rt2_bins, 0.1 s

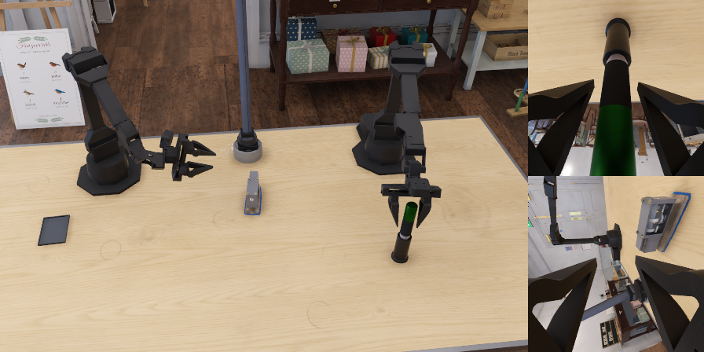R 236 -127 174, -14 96 -26, 2 -26 -97, 45. L 518 389 135, 46 -8 -88, 16 99 0, 50. Camera 1480 -94 1152, -76 8 -64, 10 99 0

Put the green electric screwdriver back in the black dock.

0 128 128 128 128 128 128 83 127 128 128 128 130 128 61
